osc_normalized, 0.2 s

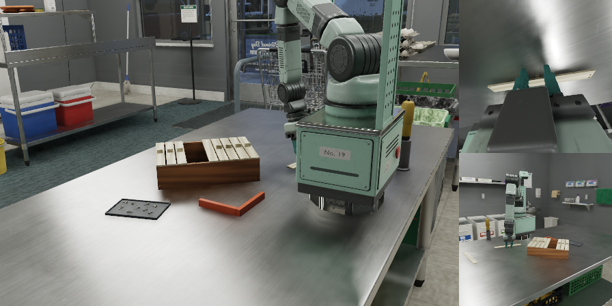R 225 -245 20, -26 7 -96, -26 -97 0, 34. Camera -332 1118 513, 51 -80 -31, -85 -53 -3

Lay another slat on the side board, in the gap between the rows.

[-0.043, 0.018, 0.035, 0.000, 0.000, 0.000, 0.28]
